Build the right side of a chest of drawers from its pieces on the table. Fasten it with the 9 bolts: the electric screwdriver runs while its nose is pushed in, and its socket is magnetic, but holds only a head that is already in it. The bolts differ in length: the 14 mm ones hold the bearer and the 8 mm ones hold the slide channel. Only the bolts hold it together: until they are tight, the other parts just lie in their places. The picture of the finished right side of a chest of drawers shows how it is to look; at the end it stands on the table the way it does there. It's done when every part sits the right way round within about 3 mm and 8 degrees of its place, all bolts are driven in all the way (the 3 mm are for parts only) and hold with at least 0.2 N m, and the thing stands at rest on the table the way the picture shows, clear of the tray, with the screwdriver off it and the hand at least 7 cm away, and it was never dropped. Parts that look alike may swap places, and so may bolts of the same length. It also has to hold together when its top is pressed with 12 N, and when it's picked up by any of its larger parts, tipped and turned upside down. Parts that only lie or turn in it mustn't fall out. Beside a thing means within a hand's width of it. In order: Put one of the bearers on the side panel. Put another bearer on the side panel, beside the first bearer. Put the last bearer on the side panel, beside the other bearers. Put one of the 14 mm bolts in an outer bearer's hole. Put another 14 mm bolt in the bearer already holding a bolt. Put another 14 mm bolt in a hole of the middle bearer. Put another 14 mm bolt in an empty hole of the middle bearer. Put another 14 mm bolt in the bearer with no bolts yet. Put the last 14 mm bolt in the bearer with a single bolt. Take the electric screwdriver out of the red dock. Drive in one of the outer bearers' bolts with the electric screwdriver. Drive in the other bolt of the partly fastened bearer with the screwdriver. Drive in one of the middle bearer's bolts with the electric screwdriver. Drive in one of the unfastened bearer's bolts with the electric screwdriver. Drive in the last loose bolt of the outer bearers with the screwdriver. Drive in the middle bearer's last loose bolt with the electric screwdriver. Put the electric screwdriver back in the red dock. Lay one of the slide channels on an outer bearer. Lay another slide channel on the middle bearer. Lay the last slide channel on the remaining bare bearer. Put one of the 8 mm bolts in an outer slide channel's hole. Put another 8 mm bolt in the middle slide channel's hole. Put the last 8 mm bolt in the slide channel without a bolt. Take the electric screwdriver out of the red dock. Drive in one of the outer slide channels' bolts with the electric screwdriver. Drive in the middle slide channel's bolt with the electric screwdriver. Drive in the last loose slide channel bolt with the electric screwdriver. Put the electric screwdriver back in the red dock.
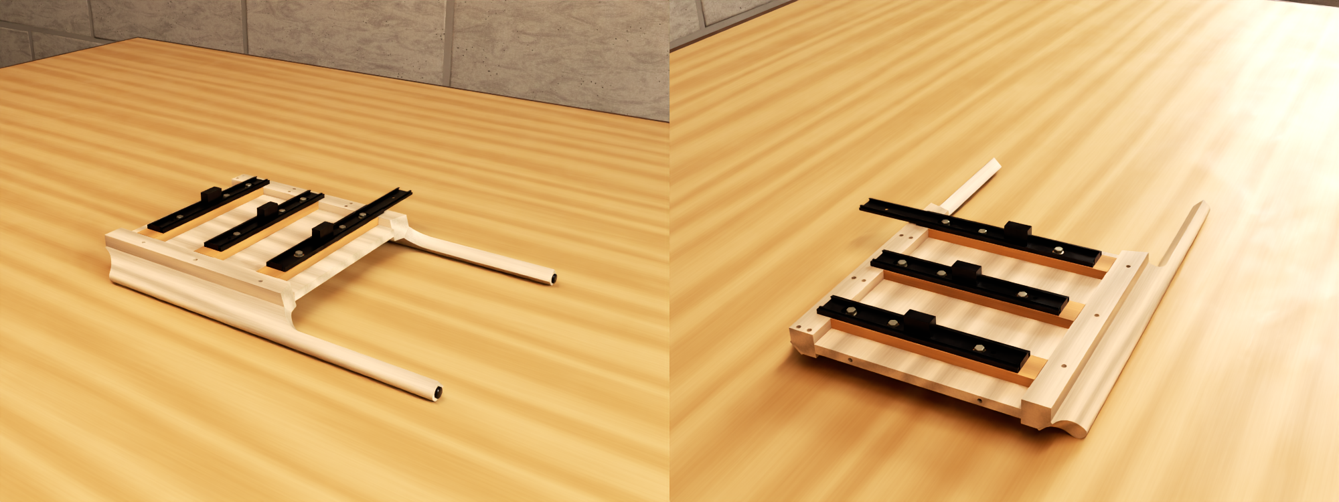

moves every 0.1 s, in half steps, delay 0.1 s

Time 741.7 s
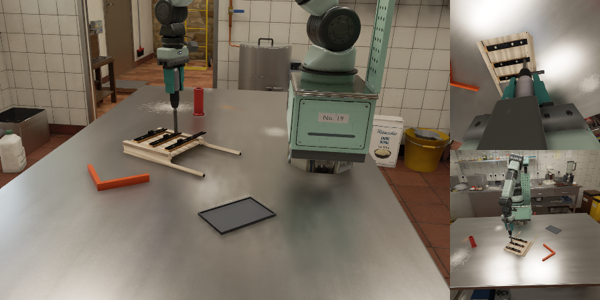C521 R463573561502600499551500586034e512455536

hold
hold
R501510498
hold
R500510500
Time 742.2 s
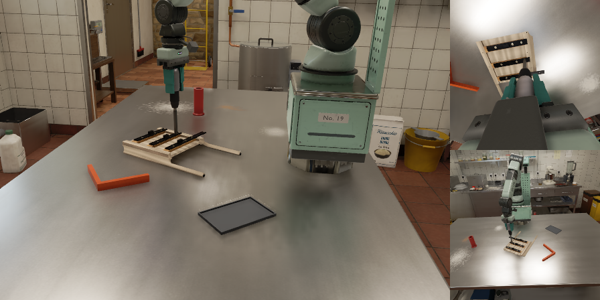C521 R463573561502600499551499586034e512455536

hold
hold
R501510498
hold
hold
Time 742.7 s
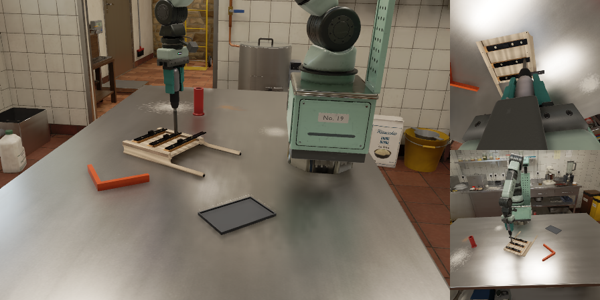C521 R463573561502600499551500586034e512455536

R502510501
hold
hold
R500510500
hold
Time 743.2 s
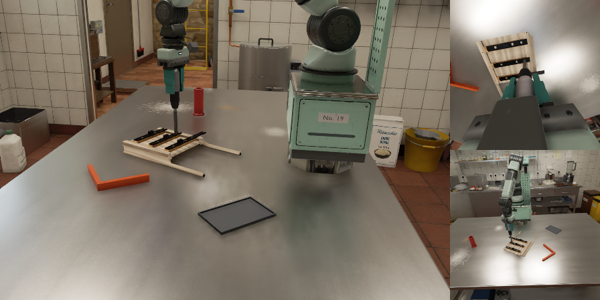C521 R463573561502600499551500586034e512455536

hold
R500510500
hold
hold
hold
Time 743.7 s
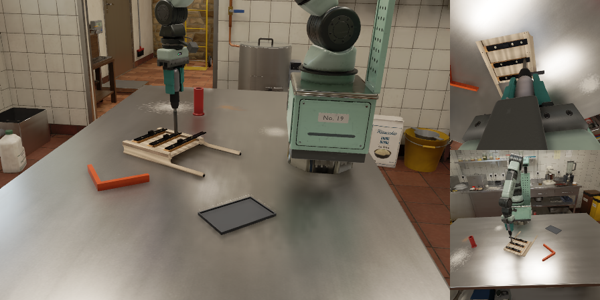C521 R463573561502600499551500586034e511455536

hold
hold
hold
hold
hold
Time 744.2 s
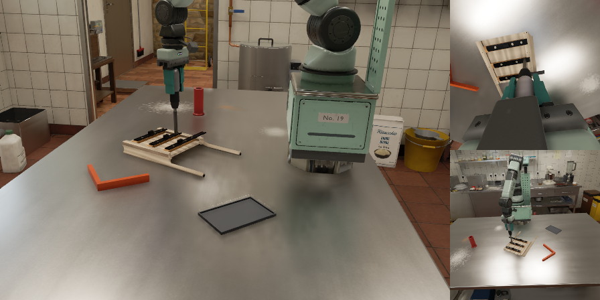C521 R463573561502600499551500586034e511455536

hold
hold
hold
R501508498
R499502497502500501500
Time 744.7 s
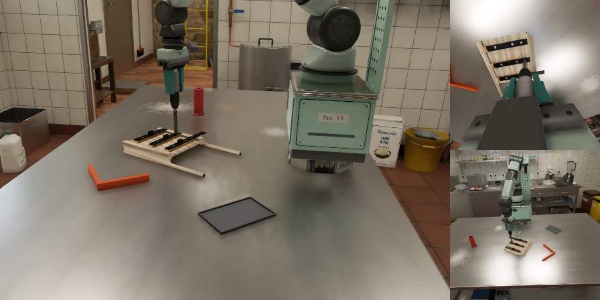C521 R463573561502600499551500586034e511455536

R496496494504500500500
R490496483511500494500
R486502475519500490500
R483504472521500489500
R485504473519500490500
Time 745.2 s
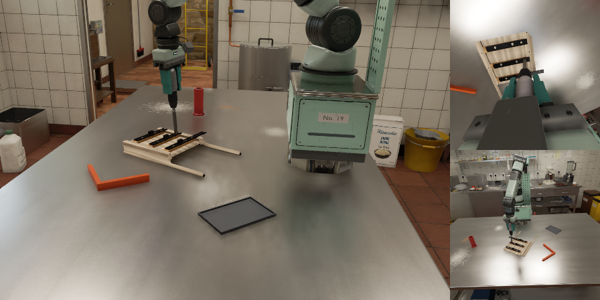C521 R461573558507599508551489585034e510457528

R483506472520500488500
R481506471520500488500
R481508471520500488500
R481508473521500489500
R482510474521498489500
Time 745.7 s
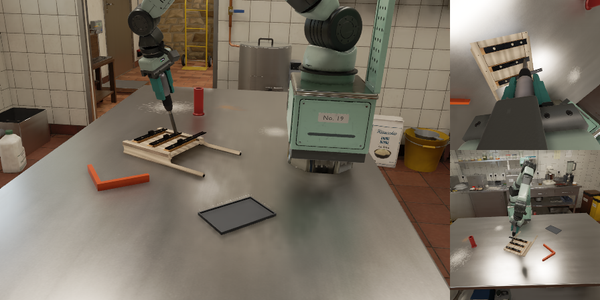C521 R457574551519594527549467581034e506468513

R484512476520498488500
R487510480517500490500
R490506483516500491500
R494498489
R498486495500500500500
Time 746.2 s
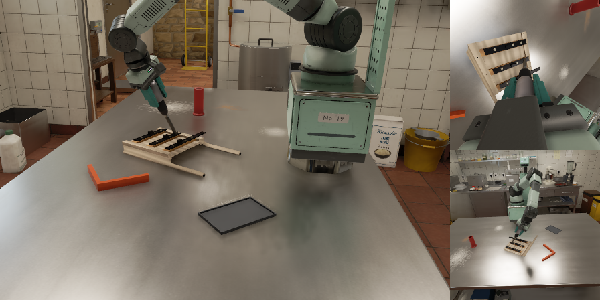C521 R453577545528585544544448573034e502481503

R509474504491500505500
R526468510483500510500
R548464521469500520500e550400543
R566462530457500526500
R572474535454500529500
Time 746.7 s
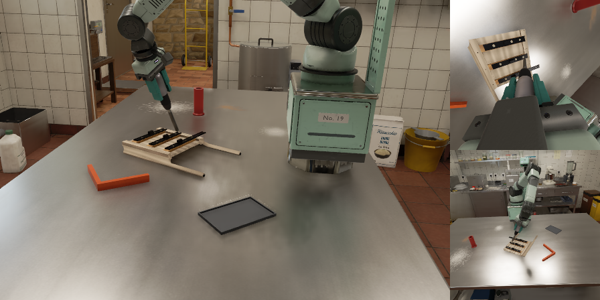C521 R458571547521592533547460579034e508468507

R567488533457500526500
R549498528467500519500
R529502518479500511500
R514502508490500505500
R504498501
